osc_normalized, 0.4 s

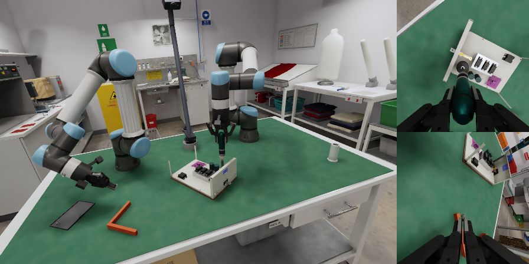R 407 -458 866, 13 74 -66, 59 47 65, 2. L 426 57 989, 1 -1 -100, -54 -84 1, 30. Camera 1167 -250 1360, -89 24 -38, 29 95 -8

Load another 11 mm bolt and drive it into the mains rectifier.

[-0.041, 0.161, 0.021, 0.248, 0.285, -0.226, 1.00, 0.000, 0.000, 0.000, 0.000, 0.000, 0.000, 0.53]
